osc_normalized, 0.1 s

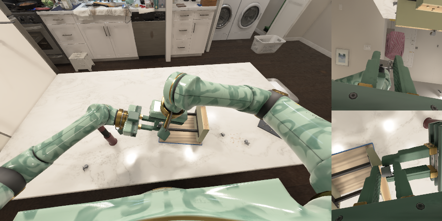R 349 -11 291, 16 28 -95, 12 95 30, 21. L 361 0 269, -12 -94 -31, 98 -16 12, 22. Base. Camera 117 -8 679, 60 -6 -79, -11 -99 0

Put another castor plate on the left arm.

[-0.003, 0.002, 0.003, 0.000, 0.000, 0.000, 1.00, 0.000, 0.000, 0.000, 0.000, 0.000, 0.000, 1.00, 0.000, 0.000, 0.000]
